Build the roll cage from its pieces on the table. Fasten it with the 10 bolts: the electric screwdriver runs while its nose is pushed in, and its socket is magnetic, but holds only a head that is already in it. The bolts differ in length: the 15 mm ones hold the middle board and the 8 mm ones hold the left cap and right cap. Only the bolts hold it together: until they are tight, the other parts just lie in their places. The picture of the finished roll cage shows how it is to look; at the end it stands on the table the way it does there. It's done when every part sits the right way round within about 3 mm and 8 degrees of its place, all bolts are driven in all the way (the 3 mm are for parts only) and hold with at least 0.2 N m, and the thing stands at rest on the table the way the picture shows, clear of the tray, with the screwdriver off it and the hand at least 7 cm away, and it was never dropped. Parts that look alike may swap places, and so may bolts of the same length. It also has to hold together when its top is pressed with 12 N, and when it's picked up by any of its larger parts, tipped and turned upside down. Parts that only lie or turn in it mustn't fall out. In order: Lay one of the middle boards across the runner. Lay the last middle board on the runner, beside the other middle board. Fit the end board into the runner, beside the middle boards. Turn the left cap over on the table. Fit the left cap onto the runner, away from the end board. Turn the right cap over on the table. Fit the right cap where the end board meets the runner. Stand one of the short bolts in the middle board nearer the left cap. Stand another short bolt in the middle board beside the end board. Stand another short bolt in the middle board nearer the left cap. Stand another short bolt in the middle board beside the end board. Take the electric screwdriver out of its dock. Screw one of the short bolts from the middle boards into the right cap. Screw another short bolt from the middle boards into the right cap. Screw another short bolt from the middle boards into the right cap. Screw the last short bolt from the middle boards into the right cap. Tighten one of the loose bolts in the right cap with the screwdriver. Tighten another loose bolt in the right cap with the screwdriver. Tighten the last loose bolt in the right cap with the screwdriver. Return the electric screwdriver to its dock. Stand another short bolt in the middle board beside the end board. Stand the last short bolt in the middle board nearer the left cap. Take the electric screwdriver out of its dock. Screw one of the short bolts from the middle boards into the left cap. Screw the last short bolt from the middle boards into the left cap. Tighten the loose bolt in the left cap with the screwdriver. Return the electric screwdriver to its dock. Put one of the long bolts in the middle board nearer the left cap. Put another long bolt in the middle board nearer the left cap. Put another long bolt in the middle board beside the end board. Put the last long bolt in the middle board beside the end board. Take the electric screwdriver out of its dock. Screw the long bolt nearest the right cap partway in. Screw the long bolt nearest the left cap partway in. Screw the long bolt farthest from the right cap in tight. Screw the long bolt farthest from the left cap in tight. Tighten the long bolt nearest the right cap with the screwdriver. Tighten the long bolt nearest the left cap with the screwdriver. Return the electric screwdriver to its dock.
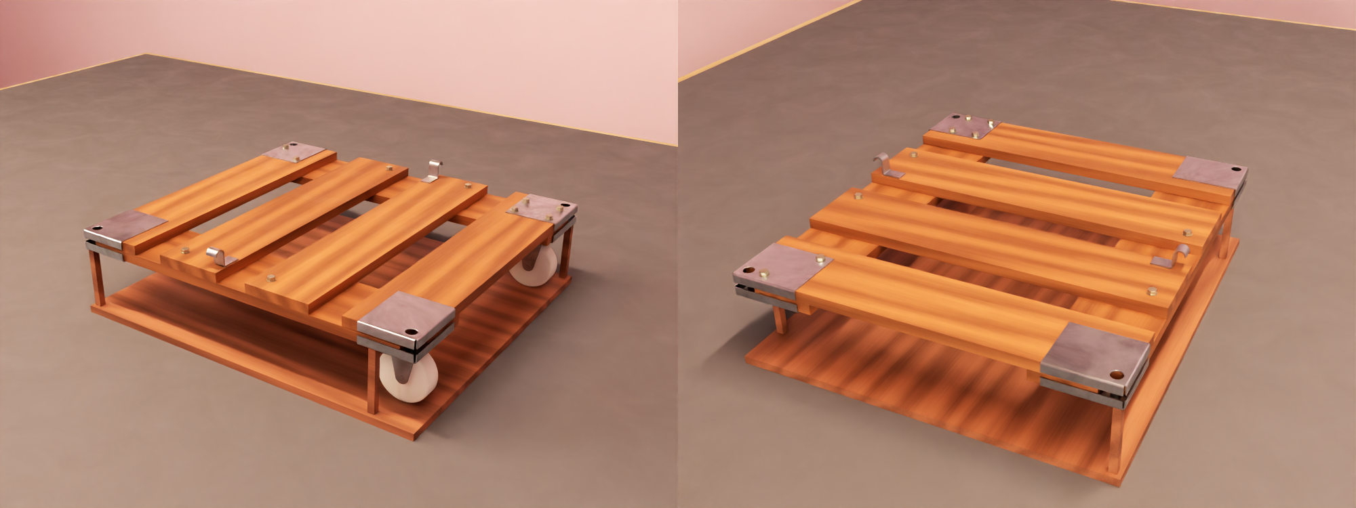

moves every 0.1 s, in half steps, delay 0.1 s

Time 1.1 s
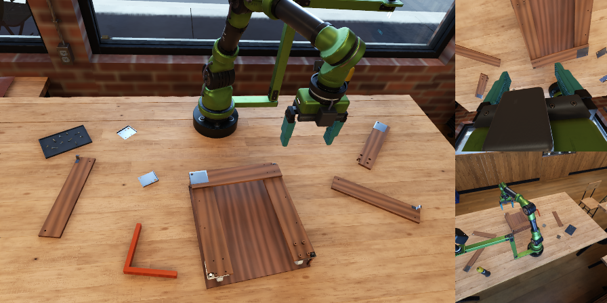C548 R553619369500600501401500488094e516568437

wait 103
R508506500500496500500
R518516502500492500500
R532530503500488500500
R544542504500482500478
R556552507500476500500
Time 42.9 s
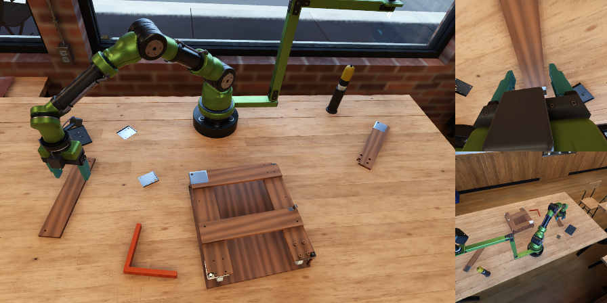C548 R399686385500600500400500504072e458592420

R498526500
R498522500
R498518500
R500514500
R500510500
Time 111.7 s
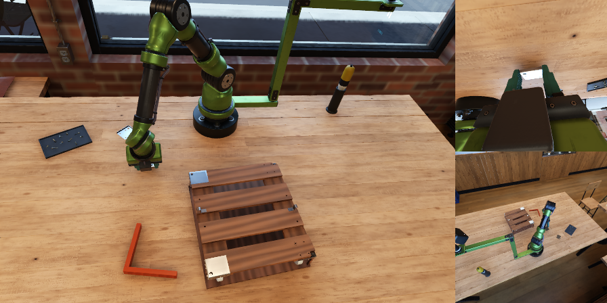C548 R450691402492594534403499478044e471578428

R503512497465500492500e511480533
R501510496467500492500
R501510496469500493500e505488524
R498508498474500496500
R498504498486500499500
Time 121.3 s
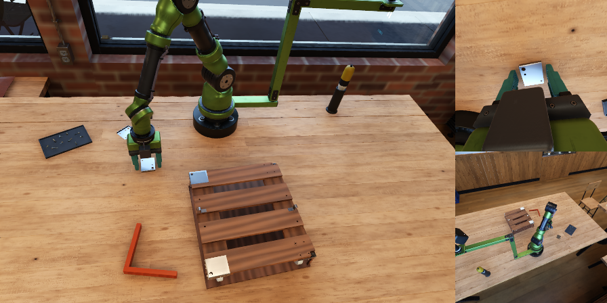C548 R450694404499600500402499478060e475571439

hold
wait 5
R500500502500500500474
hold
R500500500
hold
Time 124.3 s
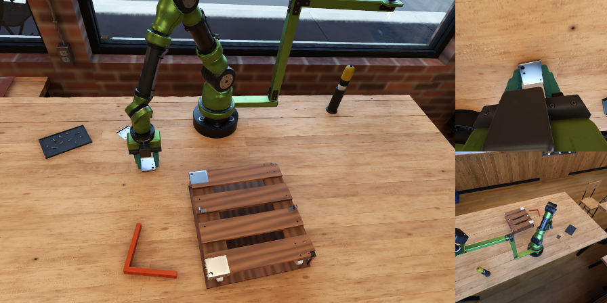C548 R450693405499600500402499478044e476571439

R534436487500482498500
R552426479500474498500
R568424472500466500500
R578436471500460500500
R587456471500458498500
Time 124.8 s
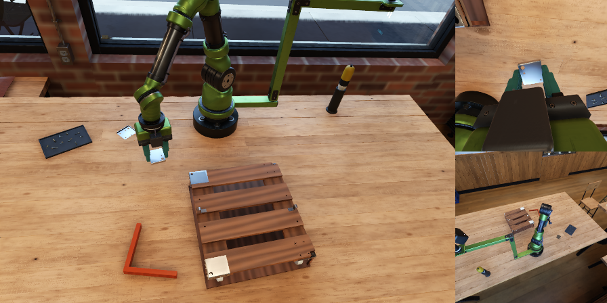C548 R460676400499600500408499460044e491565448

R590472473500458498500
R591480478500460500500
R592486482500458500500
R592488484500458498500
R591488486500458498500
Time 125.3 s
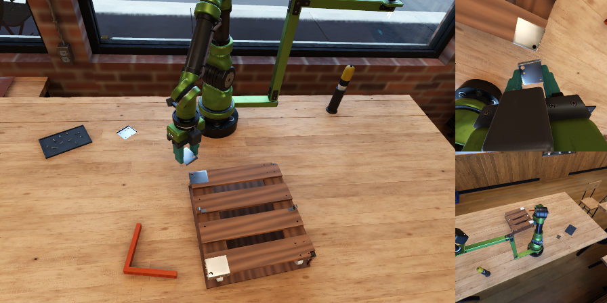C548 R485667394499600500431499428044e500563454

R591486486500458500500
R593486488500458500500
R596486493500460498500
R595486499500460498500
R594486503500458500500
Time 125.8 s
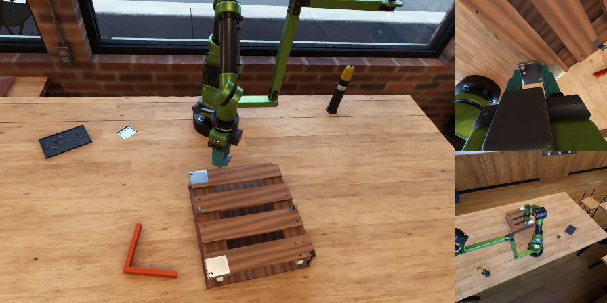C548 R510664391499600500464500407044e503563455

R595492505500458500500
R595500507500458498500
R590514510500460498500
R585530515500462498500
R572538517500468498500
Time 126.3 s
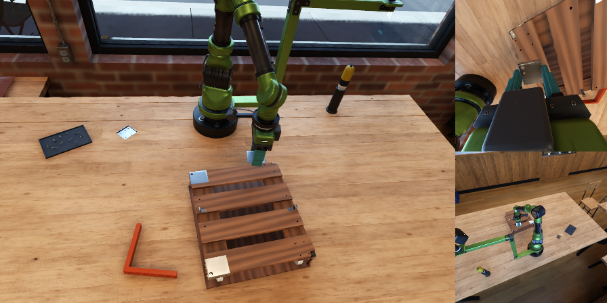C548 R535663393499600500503500400044e505563450

R555536512498474500500
R534528506498484500500
R516520502
R506510499500498498500
hold
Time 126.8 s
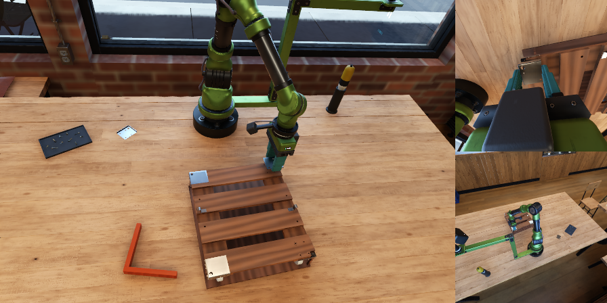C548 R548672395500600500522500403044e506566440

hold
hold
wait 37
R500502500
R498506500
R498508500
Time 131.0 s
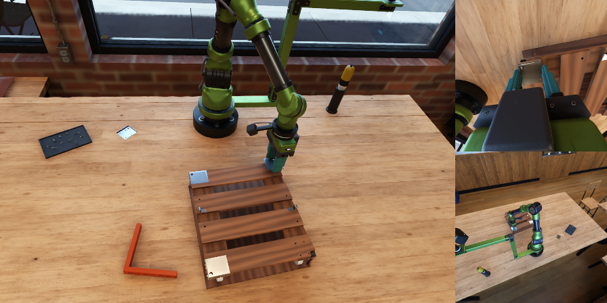C548 R548672395500600500523500403044e506566439

R498510498
R498510500
R498508500
R498506500
R498506500
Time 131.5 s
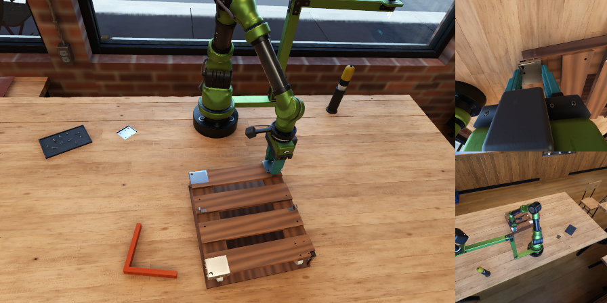C548 R547675395500600500523500403044e506566438

R498506500
R498504498
hold
hold
R498500498
hold
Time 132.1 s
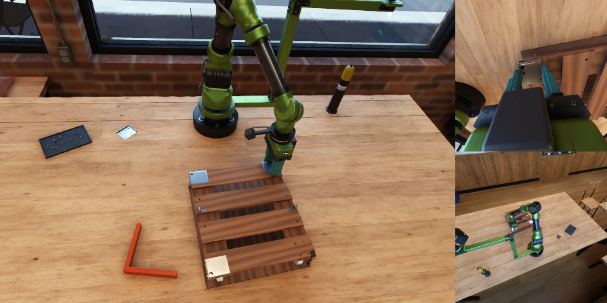C548 R547676395500600500523500403044e506567437

hold
hold
hold
hold
hold
hold
hold
hold
hold
R500500502
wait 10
R502498500
hold
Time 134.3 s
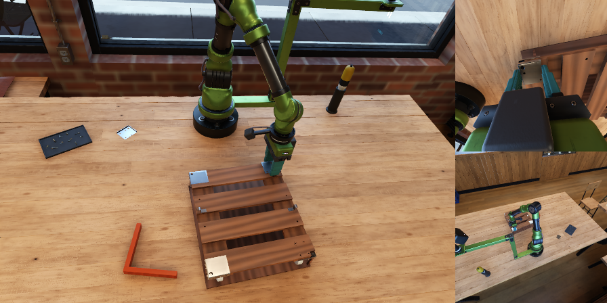C548 R547676395500600500523500403044e506567437

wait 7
R500500500500500500514
R500500500500500500509
hold
hold
hold
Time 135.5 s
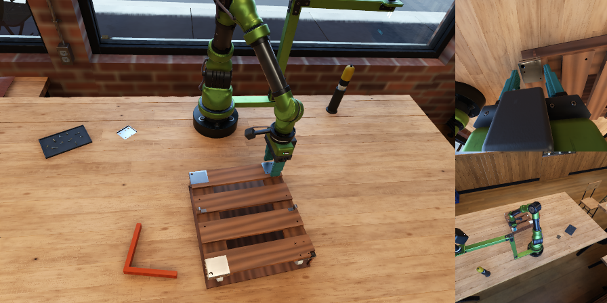C548 R547675395500600500523500403058e506567437

hold
hold
R500500500500500500506
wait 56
R498498500
R496486499500502500500
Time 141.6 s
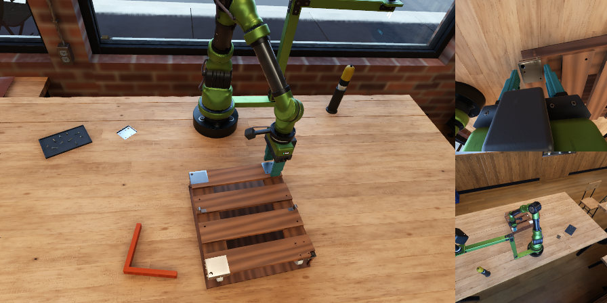C548 R547675395500600500523500403053e506567437

R490472498500506500500
R475458494500516500500
R454454494500528500500
R433466495500538500500
R418482498500544500508
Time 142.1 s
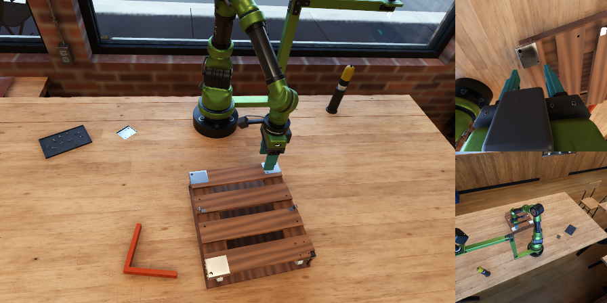C548 R540666394500600499507499400053e505564446

R408496499502548500500
R403506502502550500500
R403510511500550502500
R404512517500550502500
R403512521500552500500
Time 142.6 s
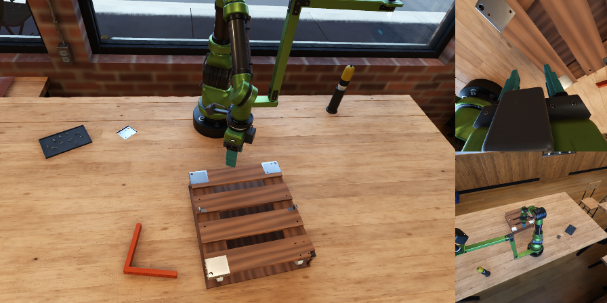C548 R514666395500600500463500407053e504563456

R402510525500552500500
R404508527500550502500
R405508532502550502500
R406510536502550500500
R409510539500550502500
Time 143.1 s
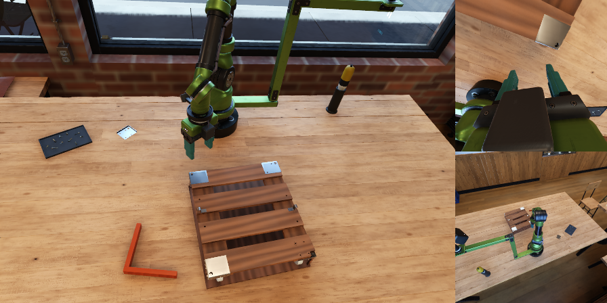C548 R488669402501600500424500436061e504563461

R412512543500550502500
R416512546502550502500
R417512551502550500500
R416510553502550500500
R418510555502550502500
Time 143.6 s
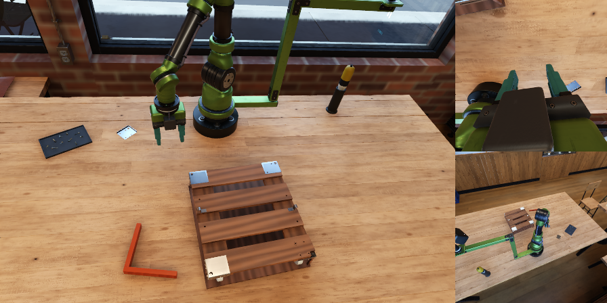C548 R465672415501600500402501478061e502562460

R419510557500550502500
R423510558500552502500
R427510561502552500500
R430510564502550500500
R434512565502548500500e468506478
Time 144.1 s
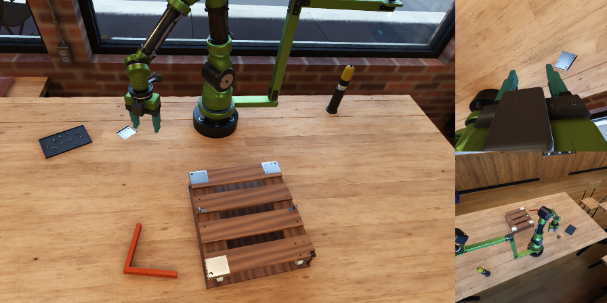C548 R444675431501600500403501526061e495563457

R442522565500548502500
R451532561500544502500e457512464
R462538551502536500500
R472538535502526500500e456518459
R485528519
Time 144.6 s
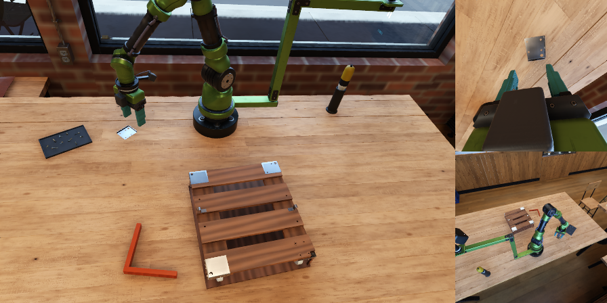C548 R431683446501600500421500561061e483566449

R495516505500504502500
hold
hold
R500500498
hold
hold
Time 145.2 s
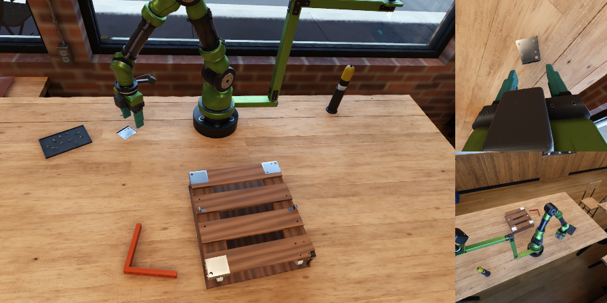C548 R430686447500600500423500564061e479568445

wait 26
R500504500
R500514500
R500522502e482510479
R498524502500498500500
R498522500
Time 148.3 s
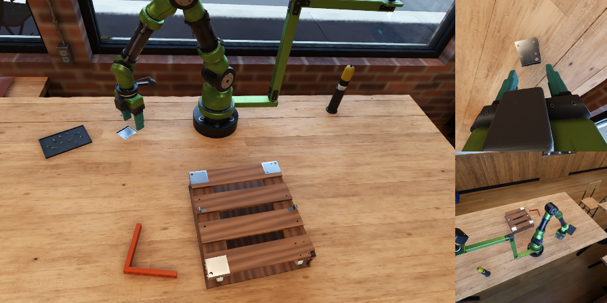C548 R430689447500600500423500564061e477569443

R498518502500498500500e485510484
R498512500
R498510500
R498508502
R500508502500498500500e494506488
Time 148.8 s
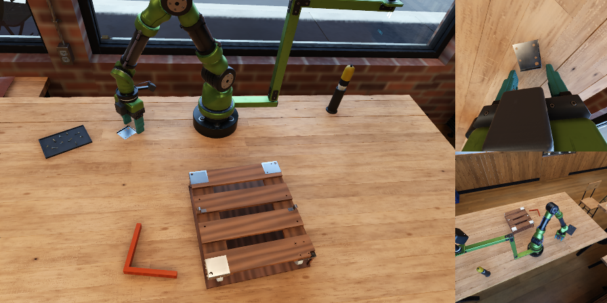C548 R429693447500600500423500563061e473572440

R500508500
hold
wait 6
R500500500500500500497
R500500500500500500496
R500500500500500500508
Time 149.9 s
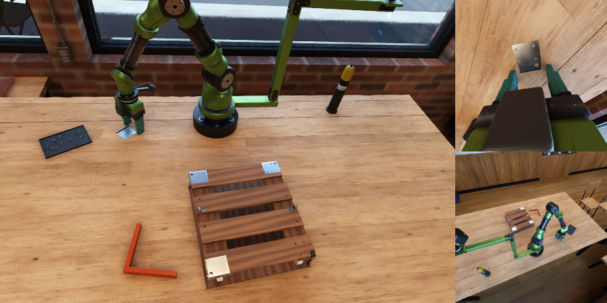C548 R429694448500600500422500563060e472573438

R500500500500500500497
hold
hold
hold
R500500500500500500497
hold
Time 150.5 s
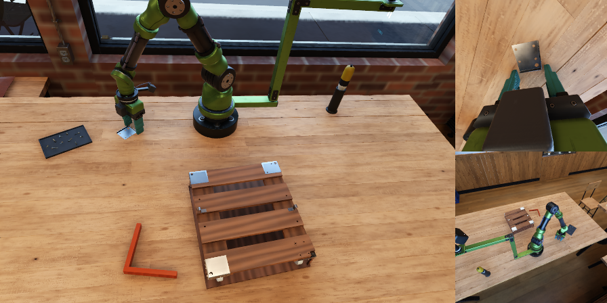C548 R429694448500600500422500563054e472573438

R500500500500500500497
hold
R500500500500500500497
hold
R500500500500500500497
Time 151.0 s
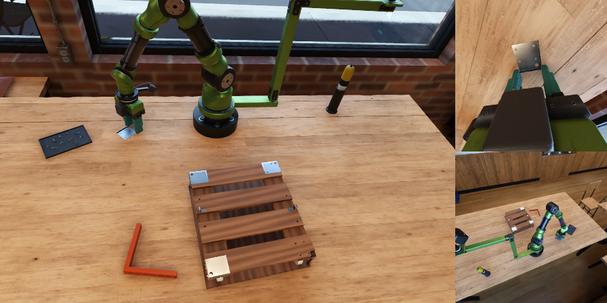C548 R429694448500600500422500563045e472573438

hold
hold
R500500500500500500496
R500500500502500500508
hold
R500500500500500500500
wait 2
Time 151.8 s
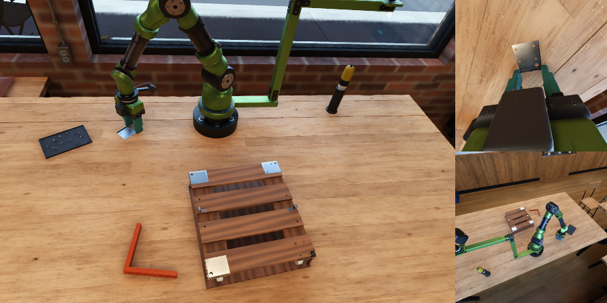C548 R429694448500600500422500563044e472573438

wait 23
R500496500
R500486498
R501472494503498497500
R499458485510492492500
R498452475517486488500
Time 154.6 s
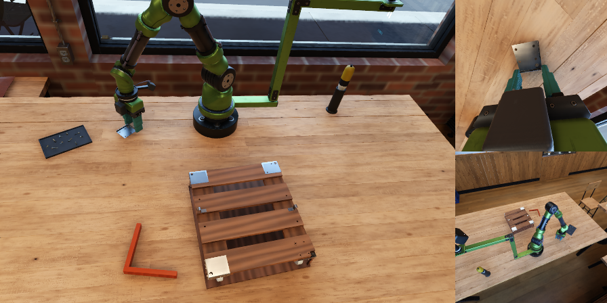C548 R429691447501600501422500562044e475571438

R497456467524480485500
R497468458531476482500
R499484452535474479500
R497494450537472480500
R496498448539472482500
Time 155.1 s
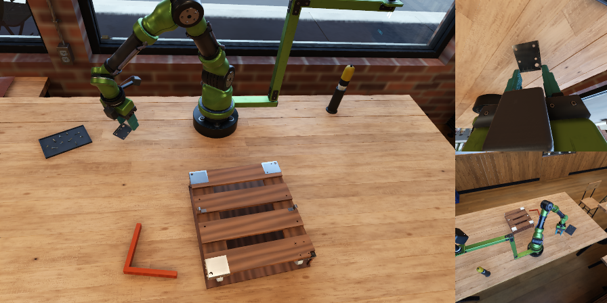C548 R429681437513596526411499546044e479575427

R496496446540472485500
R498496444542470487500
R498494444542470489500
R496494446541472491500
R496494446543472493500
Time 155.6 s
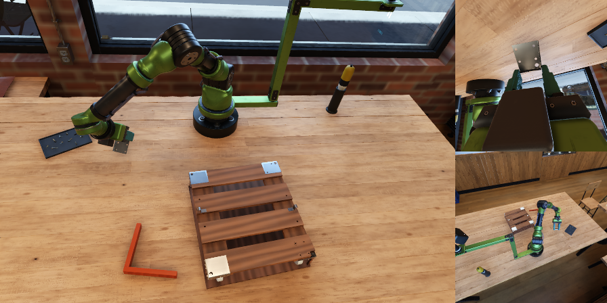C548 R428680423513576564402500520044e479590407

R499492442544470496500
R502488439543470500500
R502488437543472502500
R500488436542472504500
R502490439540474505500
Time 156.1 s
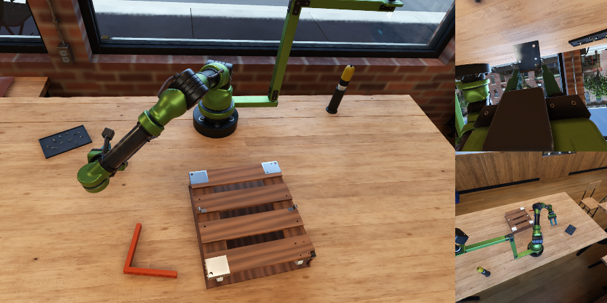C548 R427677407493544589400500493044e485609393

R502494445536476506500
R502502455527480506500
R501508467519486504500
R500508484512492503500
R497506493
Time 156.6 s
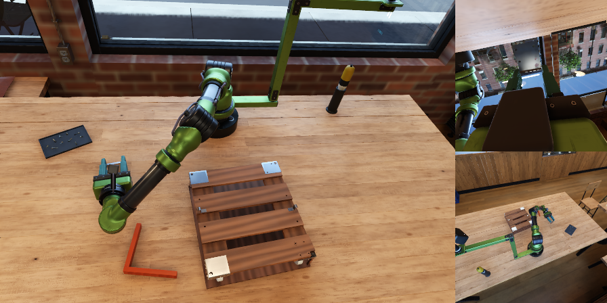C548 R428677393473516595404500473044e491628386

R498506500
R498508502500498500500
R498508502
R498508500
R498510500
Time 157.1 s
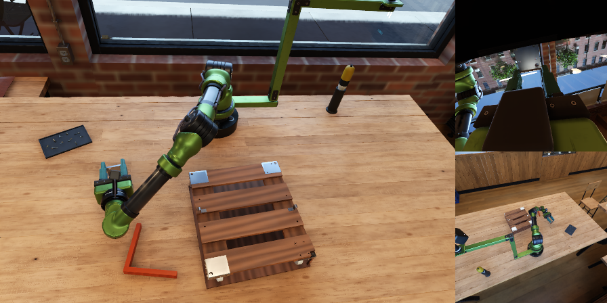C548 R427678393471514595404500470044e491630385

R500510498
R501506494
R505506489
R506506485496500499500
R506506483494500499500
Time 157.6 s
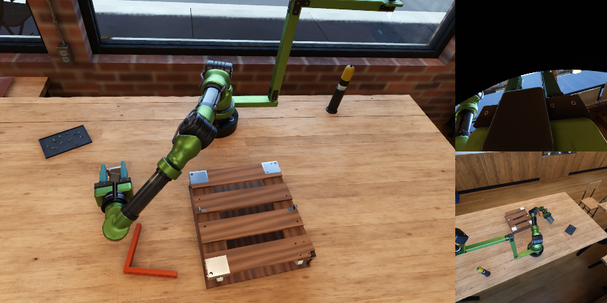C548 R428680391471513595404500471044e491632385

R506506481491500496500
R507506477487500495500
R506506475483500494500
R506506475481500494500
R507506477477500493500
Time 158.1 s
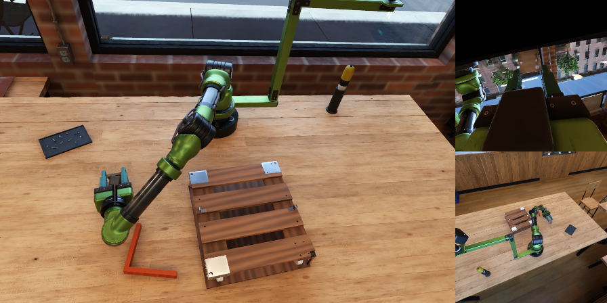C548 R429681386472523593404500471044e490632385

R507506479473500492500
R506508483471500491500
R504510482469500491500
R504512484467500490500
R503514486465500490500
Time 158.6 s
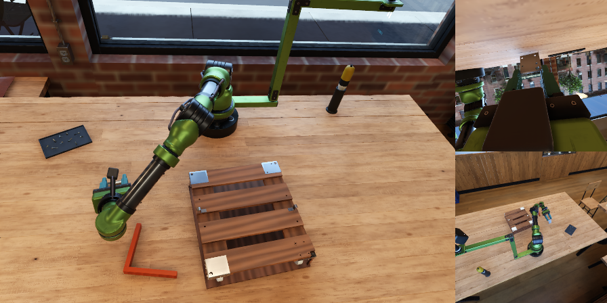C548 R431683380474547584404500471044e488622387

R505514489463500490500
R504514491464500488500
R502516490464500488500
R502516492464500488500
R501514494463500490500
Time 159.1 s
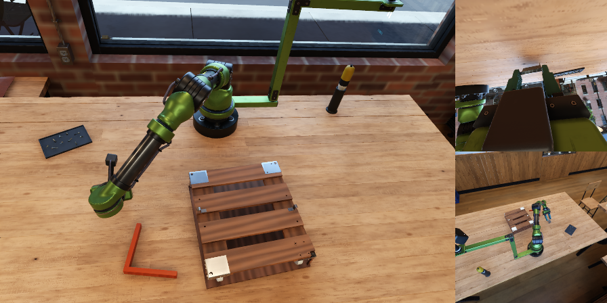C548 R432687377480574564404500471044e486607393

R501514494463500490500
R501514494464500488500
R501514496464500488500
R501514496465500490500
R500512498465500490500
